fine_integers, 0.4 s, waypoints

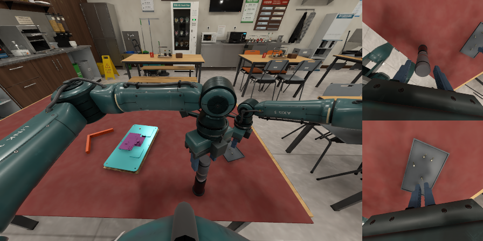R 516 -250 53, 0 -1 -100, 79 -62 1, 10. L 324 -62 195, -1 0 -100, 50 -87 0, 58. Base. Camera 116 2 508, 79 2 -61, 2 -100 0
51604,-24971,5308,28121,13717,-17,958,32441,-6222,19463,-30337,-8120,90,5780,0,0,0

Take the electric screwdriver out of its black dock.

51601,-24974,5310,28122,13713,-13,979,32525,-6215,14261,-30339,-8126,79,5780,4,11,0
